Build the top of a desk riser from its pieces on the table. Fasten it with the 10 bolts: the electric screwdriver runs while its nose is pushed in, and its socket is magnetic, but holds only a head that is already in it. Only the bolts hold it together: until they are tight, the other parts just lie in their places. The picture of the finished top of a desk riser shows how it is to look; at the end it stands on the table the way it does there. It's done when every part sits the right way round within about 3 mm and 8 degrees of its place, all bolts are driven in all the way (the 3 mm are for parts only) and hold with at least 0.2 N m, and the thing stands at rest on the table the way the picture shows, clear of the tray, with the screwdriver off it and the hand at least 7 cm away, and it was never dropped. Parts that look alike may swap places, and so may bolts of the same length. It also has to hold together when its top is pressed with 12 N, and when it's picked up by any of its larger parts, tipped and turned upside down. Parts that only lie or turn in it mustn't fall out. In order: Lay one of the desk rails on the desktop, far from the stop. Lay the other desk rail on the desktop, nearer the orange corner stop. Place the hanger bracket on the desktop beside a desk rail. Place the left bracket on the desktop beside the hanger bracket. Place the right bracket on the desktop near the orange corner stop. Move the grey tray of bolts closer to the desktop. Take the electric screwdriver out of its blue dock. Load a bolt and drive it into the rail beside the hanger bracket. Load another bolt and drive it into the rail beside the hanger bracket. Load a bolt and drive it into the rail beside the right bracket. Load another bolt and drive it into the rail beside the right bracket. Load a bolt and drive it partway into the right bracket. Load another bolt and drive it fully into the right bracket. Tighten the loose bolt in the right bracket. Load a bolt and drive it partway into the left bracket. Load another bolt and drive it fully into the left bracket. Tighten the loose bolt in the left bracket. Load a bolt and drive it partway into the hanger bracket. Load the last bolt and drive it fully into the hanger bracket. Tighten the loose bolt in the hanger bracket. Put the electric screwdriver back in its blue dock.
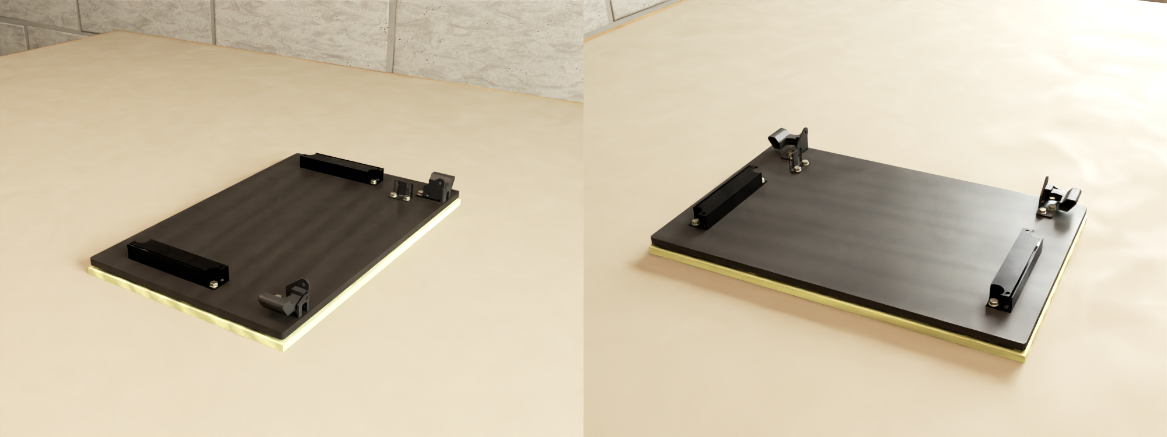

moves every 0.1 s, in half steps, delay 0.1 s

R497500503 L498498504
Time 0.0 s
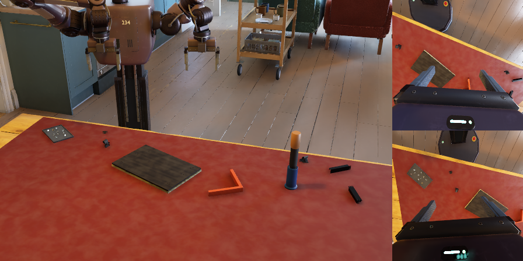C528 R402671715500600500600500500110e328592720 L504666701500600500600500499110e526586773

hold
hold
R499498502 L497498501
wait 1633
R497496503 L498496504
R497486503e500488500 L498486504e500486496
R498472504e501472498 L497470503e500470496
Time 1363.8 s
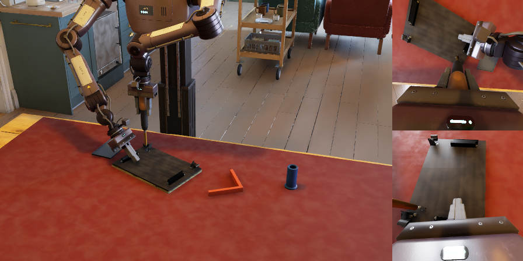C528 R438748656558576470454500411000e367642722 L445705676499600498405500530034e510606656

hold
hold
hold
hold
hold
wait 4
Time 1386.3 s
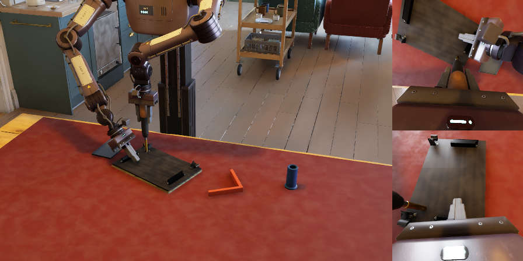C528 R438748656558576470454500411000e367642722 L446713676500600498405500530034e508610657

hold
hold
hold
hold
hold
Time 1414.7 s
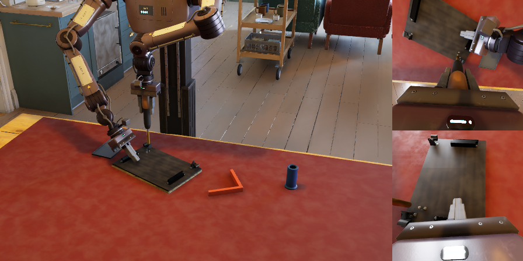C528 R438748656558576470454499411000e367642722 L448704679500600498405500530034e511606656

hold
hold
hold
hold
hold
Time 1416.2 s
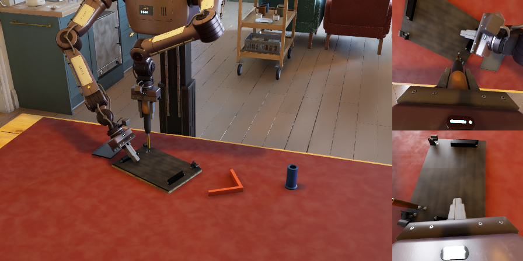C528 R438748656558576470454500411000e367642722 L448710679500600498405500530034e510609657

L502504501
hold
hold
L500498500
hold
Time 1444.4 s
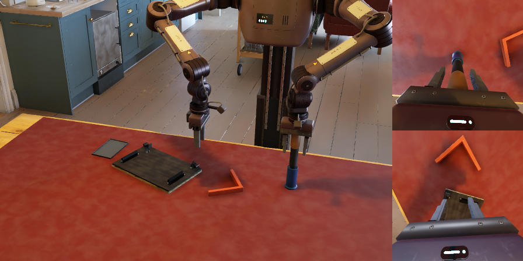C528 R502713630500600500471500404050e465606683 L588717617500600499405500530062e648603620

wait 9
L502494501
L502488501
L501476503
L501462503
L501450503e507468499
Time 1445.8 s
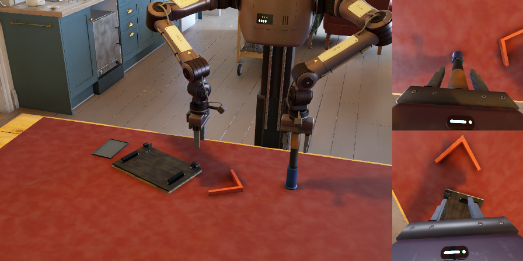C528 R502713630500600500471500404050e465606683 L588713617500600499405500530062e649601620

Re504498495 L501442503
L501436503
L500436500
L504446502
L502452501
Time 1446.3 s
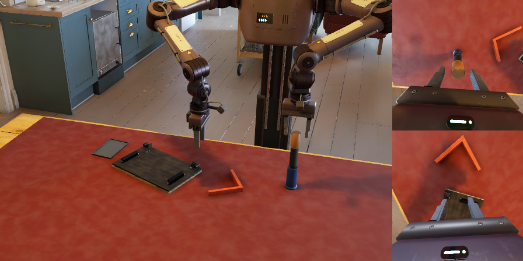C528 R502714630500600500470500404050e465606683 L588697617500600499405500530062e652591621

L501466503
L501480503
L499490502
L499496502
hold
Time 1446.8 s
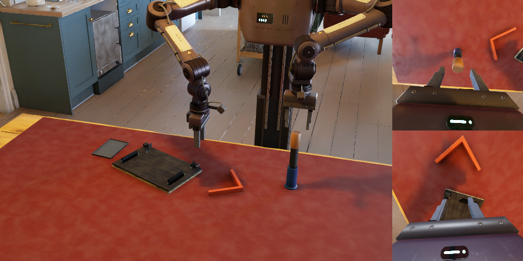C528 R502713630500600500471500404050e465606683 L588690617500600499405500530062e654588621

hold
hold
hold
hold
hold
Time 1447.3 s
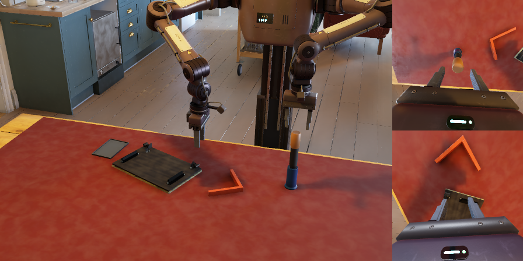C528 R502713630500600500471500404050e465606683 L588690617500600499405500530062e654588621

hold
hold
hold
hold
hold
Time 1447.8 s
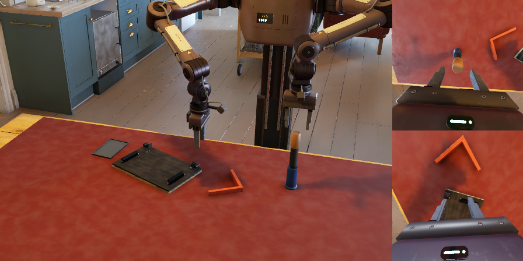C528 R502713630500600500471500404050e465606683 L588690617500600499405500530062e654588621

done
